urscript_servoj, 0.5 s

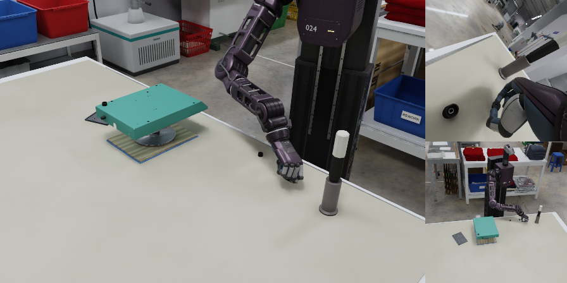R joints 36 18 -63 87 39 -50 -15, 472 63 13, 18 -3 -98, 37 93 4, 4, tips 15 27 90, 15 52 91, 5 36 57, -9 35 50, -18 34 46. Torso joints 694. Base. Camera 1391 361 705, -74 -43 -51, -51 86 1
servoj([0.6226, 0.3128, -1.1040, 1.5248, 0.6733, -0.8726, -0.2615])
rq_move(241)
set_thumb([0.015, 0.027, 0.090])
set_index([0.015, 0.052, 0.091])
set_middle([0.005, 0.036, 0.057])
set_ring([-0.009, 0.035, 0.050])
set_little([-0.018, 0.034, 0.046])
set_torso([0.694])
set_base([0.000, 0.000, 0.0000])

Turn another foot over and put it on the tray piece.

servoj([0.4103, 0.2470, -1.2535, 1.7871, -0.1238, -0.9597, -0.1746])
rq_move(250)
set_thumb([0.015, 0.030, 0.089])
set_index([0.015, 0.050, 0.090])
set_ring([-0.009, 0.035, 0.051])
set_base([0.000, 0.000, -0.0001])
